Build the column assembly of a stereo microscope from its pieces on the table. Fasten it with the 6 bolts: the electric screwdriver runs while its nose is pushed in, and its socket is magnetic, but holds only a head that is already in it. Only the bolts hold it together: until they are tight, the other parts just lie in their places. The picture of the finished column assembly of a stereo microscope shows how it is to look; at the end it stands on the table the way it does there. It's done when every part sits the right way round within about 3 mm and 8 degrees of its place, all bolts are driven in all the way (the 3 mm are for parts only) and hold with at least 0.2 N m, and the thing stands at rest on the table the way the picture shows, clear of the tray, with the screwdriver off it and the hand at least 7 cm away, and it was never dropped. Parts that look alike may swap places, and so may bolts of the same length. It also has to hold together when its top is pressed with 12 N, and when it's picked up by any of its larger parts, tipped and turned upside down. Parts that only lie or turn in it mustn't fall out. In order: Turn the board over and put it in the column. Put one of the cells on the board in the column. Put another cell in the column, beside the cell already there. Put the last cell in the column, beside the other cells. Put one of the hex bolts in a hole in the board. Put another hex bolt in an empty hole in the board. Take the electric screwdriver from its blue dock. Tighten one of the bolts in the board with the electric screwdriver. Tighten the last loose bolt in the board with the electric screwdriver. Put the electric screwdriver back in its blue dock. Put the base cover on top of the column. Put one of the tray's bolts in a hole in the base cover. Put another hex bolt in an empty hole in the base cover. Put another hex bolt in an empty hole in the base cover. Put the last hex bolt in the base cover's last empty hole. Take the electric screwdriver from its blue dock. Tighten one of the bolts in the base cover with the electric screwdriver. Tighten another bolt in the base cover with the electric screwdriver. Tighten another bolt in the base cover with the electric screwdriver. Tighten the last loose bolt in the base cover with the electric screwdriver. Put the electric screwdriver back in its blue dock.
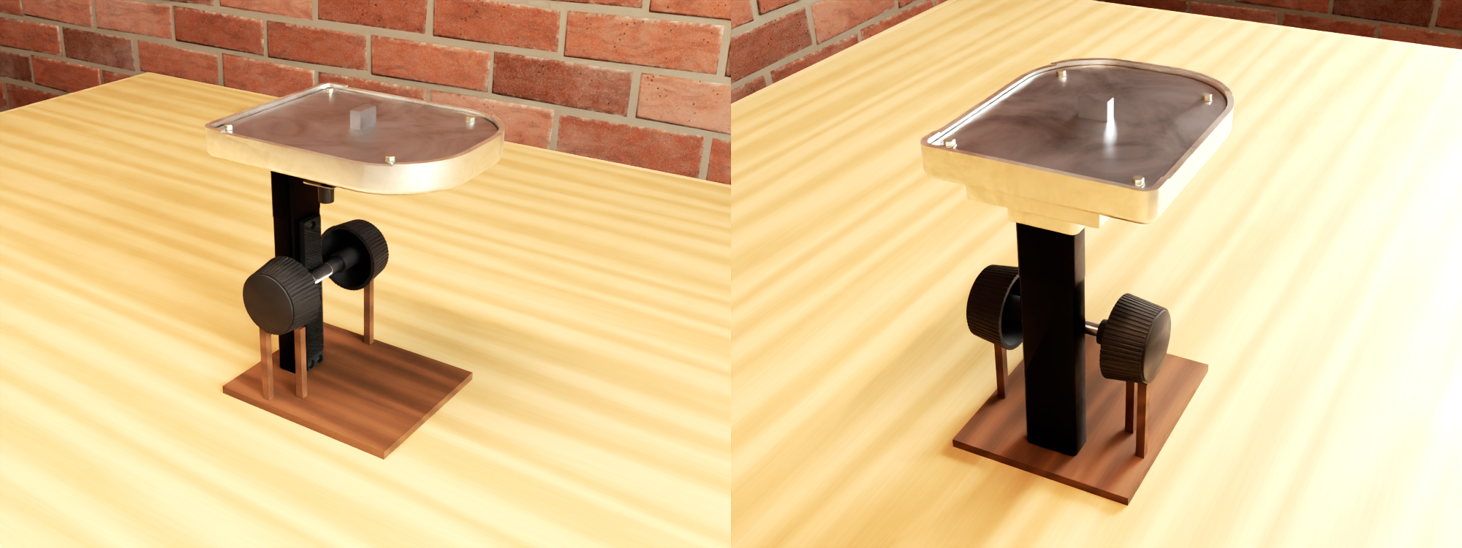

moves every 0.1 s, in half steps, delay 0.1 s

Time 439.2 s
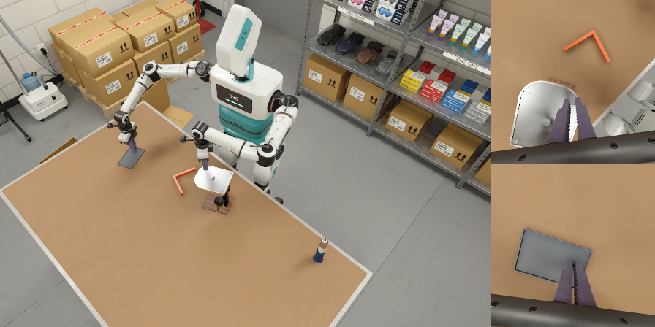C553 R340903582501600499518501598005e375810643 L451852513499600501491499600012e521794486

R514484496497498482500 L500480500
R514488498497500484500 L500484498
R510492498498500486500 L500488498
R506496499 L500494500
R502498500499500496500
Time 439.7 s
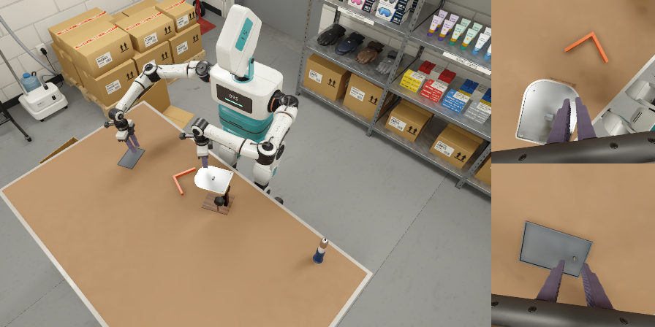C553 R343899582516599496518501598036e375810641 L451847513499600501491499600012e520791486

hold
hold
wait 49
R500500500500500500474
R502502500500496500500
R502504502500490498500
